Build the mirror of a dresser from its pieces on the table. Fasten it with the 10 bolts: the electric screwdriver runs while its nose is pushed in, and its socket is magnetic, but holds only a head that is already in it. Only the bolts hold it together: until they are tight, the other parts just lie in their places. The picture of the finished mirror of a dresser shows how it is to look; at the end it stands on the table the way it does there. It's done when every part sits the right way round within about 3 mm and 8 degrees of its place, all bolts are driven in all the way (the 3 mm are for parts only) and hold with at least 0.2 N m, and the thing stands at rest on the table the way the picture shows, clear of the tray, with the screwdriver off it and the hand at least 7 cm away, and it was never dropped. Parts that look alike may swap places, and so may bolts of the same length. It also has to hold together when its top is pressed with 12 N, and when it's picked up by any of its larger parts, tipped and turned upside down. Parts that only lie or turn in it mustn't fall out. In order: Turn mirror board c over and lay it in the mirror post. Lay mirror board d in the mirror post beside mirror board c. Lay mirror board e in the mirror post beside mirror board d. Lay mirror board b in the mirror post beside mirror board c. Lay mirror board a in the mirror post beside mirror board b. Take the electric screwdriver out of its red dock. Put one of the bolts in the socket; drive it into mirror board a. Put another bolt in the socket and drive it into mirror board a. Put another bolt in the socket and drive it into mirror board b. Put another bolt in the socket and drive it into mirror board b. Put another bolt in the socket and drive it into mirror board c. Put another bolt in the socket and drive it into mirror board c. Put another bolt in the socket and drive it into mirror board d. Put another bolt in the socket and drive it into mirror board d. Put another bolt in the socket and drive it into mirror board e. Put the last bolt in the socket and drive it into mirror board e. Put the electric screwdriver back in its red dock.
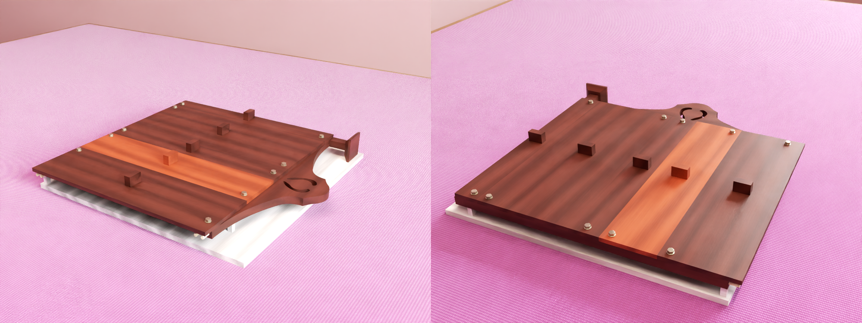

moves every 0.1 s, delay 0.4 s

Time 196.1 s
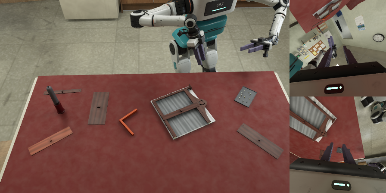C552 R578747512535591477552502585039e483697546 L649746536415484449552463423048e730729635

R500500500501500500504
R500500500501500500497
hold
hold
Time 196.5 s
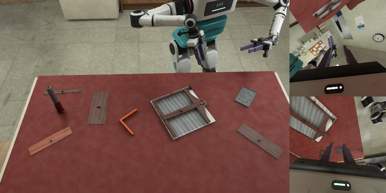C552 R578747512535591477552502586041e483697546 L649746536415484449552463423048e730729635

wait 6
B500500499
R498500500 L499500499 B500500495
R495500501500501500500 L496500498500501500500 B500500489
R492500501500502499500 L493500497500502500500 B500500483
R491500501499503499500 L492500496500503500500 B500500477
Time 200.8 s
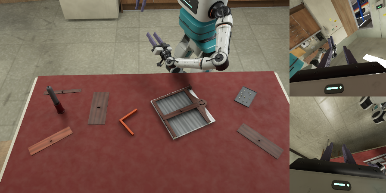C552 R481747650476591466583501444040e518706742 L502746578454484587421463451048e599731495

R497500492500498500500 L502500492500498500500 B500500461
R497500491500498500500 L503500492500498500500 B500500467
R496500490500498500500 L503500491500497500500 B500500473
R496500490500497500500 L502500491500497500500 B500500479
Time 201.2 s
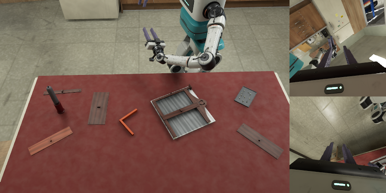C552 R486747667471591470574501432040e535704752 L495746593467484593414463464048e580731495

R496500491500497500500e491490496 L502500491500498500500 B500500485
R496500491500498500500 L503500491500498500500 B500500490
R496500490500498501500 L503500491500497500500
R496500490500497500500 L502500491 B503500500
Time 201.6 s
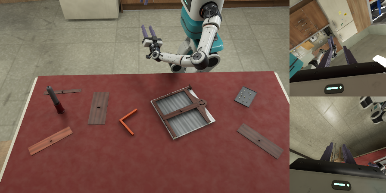C552 R489747674469591472569501428040e545701757 L494746599473484595413463469048e570730496

R497499492 L502500493500498500500 B509500501
R497500496500499500500 L500501496 B516500500
B522500499
B528500499
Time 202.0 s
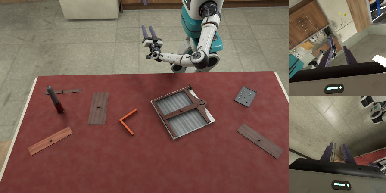C552 R488747672469591471570501429040e545698757 L494746598472484595413463468048e570728495

R500500499 L500500499 B534500500
B540500500
B545500500
B550500500
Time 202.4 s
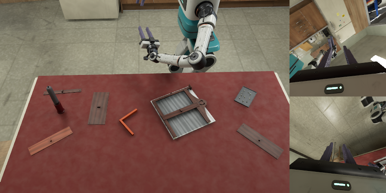C552 R480747669470591471571501430040e536696754 L487746595470484594413463466048e566728493

B554500500
B558500500
B562500500
B565500500
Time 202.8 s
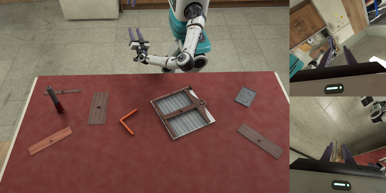C552 R462747666470591471571501430040e519696751 L469746592470484594413463467048e549728490

B567500499
B569500499
B570500500
B571500500
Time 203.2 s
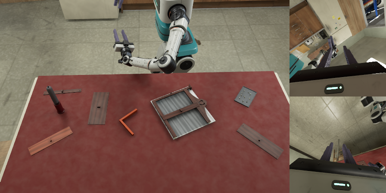C552 R435747662470591471571501430040e494696747 L442746587470484594413463467048e523728486

B571500500
B571500500
B570500500
B569500500
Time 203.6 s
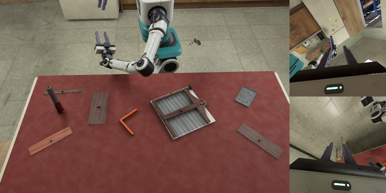C552 R405747657470591471571501430040e464696742 L412746582470485594413463467048e493728481

B566500500
B563500499
B560500499
B557500500
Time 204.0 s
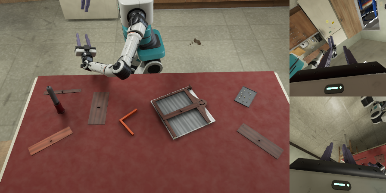C552 R374747651470591471571501430040e433696737 L381746577471485594413463467048e462728476

B553500500
B548500500
B543500500
B537500500
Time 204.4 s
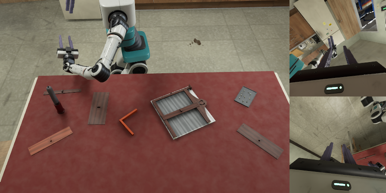C552 R346747647470591471571501430040e405696732 L353746573471485594413463467048e433728471

B531500500
B526500500
B520500500
B513500500
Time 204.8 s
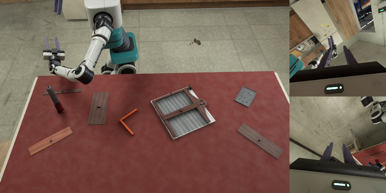C552 R326747644470591471571501430040e383696729 L333746569471484594413463467048e412728468

B507500500
hold
hold
hold
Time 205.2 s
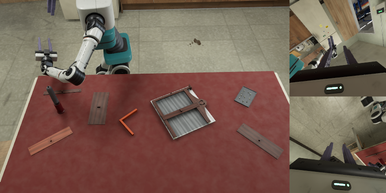C552 R315747642470591471571501430040e372696727 L322746568471484594413463467048e400728466

hold
hold
hold
hold
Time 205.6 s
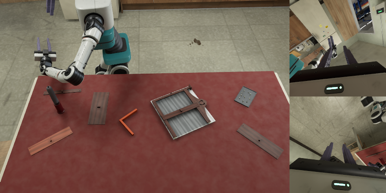C552 R314747642470591471571501430040e370696727 L321746568471484594413463467048e398728466

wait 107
L500495500
L500487500
L500476500
L501467499
L502463491497499499500
L503462481494498498497
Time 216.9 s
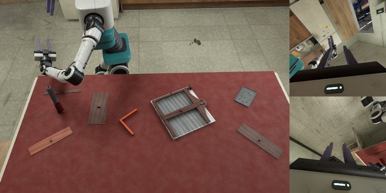C552 R314747642470591471571501430040e370696727 L321746568471484594413463467048e398727465

L505473469491496497507
L507489458488495496500
L508499452486494495500
L508503451485494494497
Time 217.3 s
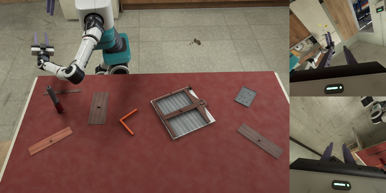C552 R314747642470591471571501430040e370696727 L322734567471485594413463467048e402720463

L508504450485494493500
L508505449486494493495
L509506450486494493500
L509506450485495492500
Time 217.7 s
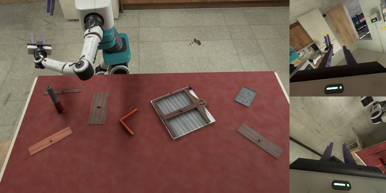C552 R314747642470591471571501430040e370696727 L324725551463502593414462467045e419709459

L509505450486495491500
L509505449486494491496
L509505448486494492500
L510505448486494491500e503502501
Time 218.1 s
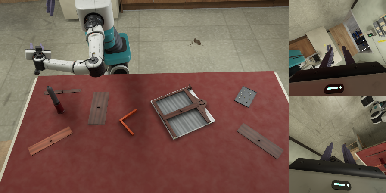C552 R314747642470591471571501430040e370696727 L328727526455530584413464466040e434704460

L510506449487494490500
L510505449487494490496
L510503449487495490500
L511503449487495490500
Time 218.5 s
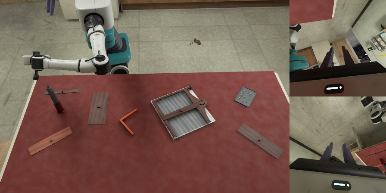C552 R314747642470591471571501430040e370696727 L333729504453552571412468465036e439703462

L511504448487494489500
L510503448488494489496
L510503448488494488500
L511503448488494488500e476499497
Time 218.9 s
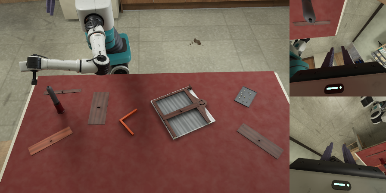C552 R314747642470591471571501430040e370697727 L337731483455570556411473462032e438703461

L512503448488494488500
L512503448488495488497e472497498
L511503448489495487500
L511503449489495487500e467494501
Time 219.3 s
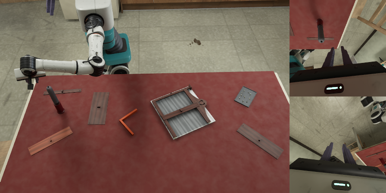C552 R314747642470591471571501430040e370697727 L343732457465587536411482457028e431704460

Re500503500 L511506451489495487500
L511508452489495487497e467491505
L509517461491496489507
L506526472493497492500
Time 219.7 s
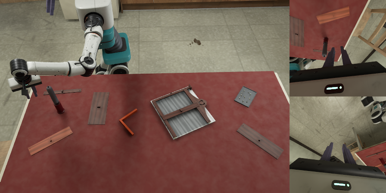C552 R314747642470591471571501430040e370696727 L349733434479596518413490451025e419703459

L503536484
L500537494498500498500
L499537499
L499537500
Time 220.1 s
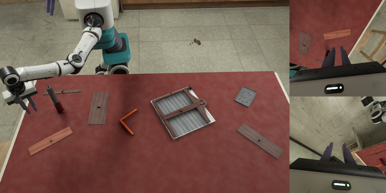C552 R314747642470591471571501430040e370696727 L354737413496600504417499445022e406699460

L500537500
L500536501
L500536501
L500536500
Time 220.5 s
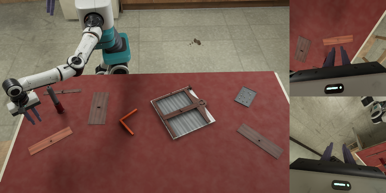C552 R314747642470591471571501430040e370696727 L355753409501600500418501443022e407704460

L499537500
L500537500
L500536500
L500534500
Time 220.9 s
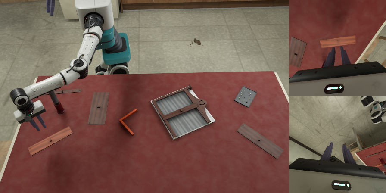C552 R314747642470591471571501430040e370696727 L355767409501600500418501443022e411708460

L500527500
L499519501
L500510500
L500504500
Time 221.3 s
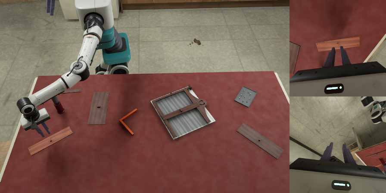C552 R314747642470591471571501430040e370696727 L355786409501600500417501444022e411713460

hold
hold
hold
hold
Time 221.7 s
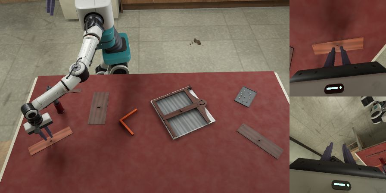C552 R314747642470591471571501430040e370696727 L355795410501600500418501443022e409715461

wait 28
L500501500500500500503
L500505500
L500510500500500500497
L500513501
L500514501
L501512500
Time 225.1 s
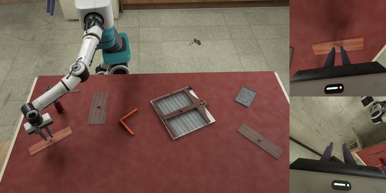C552 R314747642470591471571501430040e370696727 L355795410501600500417501443022e409715461

L501509499
L500505500
hold
hold
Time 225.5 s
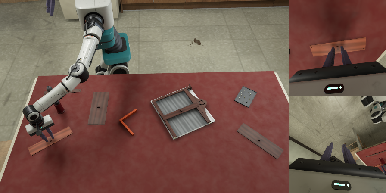C552 R314747642470591471571501430040e370696727 L355801410501600500417501444020e408717461

L500500500500500500481
hold
hold
hold
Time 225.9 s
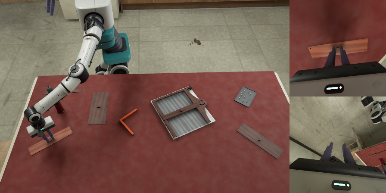C552 R314747642470591471571501430040e370696727 L355803410501600500417501444019e407718461

hold
hold
hold
hold
hold
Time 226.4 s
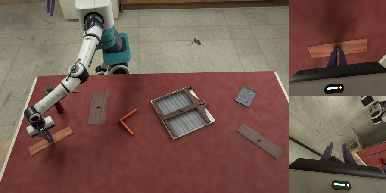C552 R314747642470591471571501430040e370696727 L355803410501600500417501443007e407718461

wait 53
L500496500
L500491500
L500485500
L500479500
L500476499
L500476500
L500480500
L500486500
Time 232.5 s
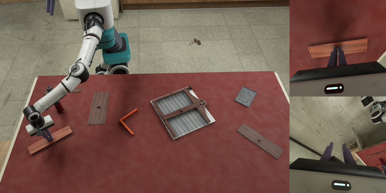C552 R314747642470591471571501430040e370696727 L355800410501600500417501444007e409717461

L500492500
hold
hold
hold
